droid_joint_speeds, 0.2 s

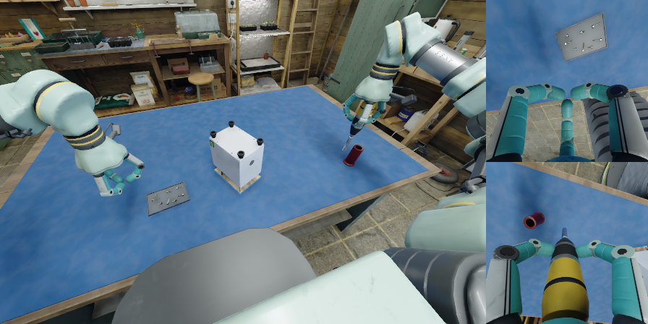R joints 111 72 -96 79 -136 137 62, 439 -549 239, -5 2 -100, 26 96 0, 31, tips 0 -28 134, 20 11 133, -17 8 131. L joints 103 41 -94 110 -118 113 -41, 460 190 193, 0 3 -100, 30 -95 -3, 11, tips 0 15 131, 10 -6 130, -11 -6 130. Torso joints 293. Base. Head -19 47. Camera 101 -28 568, 65 -22 -73, -32 -95 0

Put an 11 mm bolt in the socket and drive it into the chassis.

[0.00, 0.00, 0.00, 0.00, 0.00, 0.00, 0.00, 0.89, 0.000, 0.000, 0.000, 0.000, 0.000, 0.000, 0.000, 0.000, 0.000, -0.06, -0.09, -0.23, -0.06, 0.00, -0.30, -1.15, 0.95, 0.000, -0.005, 0.002, 0.000, 0.000, 0.000, 0.000, 0.000, 0.000, 0.000, 0.000, 0.000, 0.00, 0.00, 0.00]
